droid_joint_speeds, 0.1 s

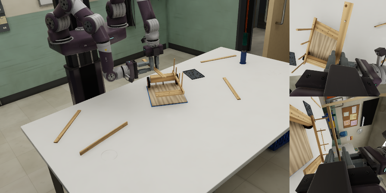R joints -21 52 65 59 -51 -87 -87, 412 137 219, 30 95 0, 0 0 100, 28. L joints -8 37 21 94 0 28 -10, 468 134 229, 1 0 -100, -30 -95 0, 18. Torso joints 828. Base. Camera 1555 -742 794, -71 52 -47, 62 78 -8

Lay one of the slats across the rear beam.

[-0.06, 0.04, -0.03, -0.04, 0.06, 0.03, 0.03, 0.70, 0.00, 0.00, 0.00, 0.00, 0.00, 0.00, 0.00, 0.85, 0.000, 0.000, 0.000, 0.00]
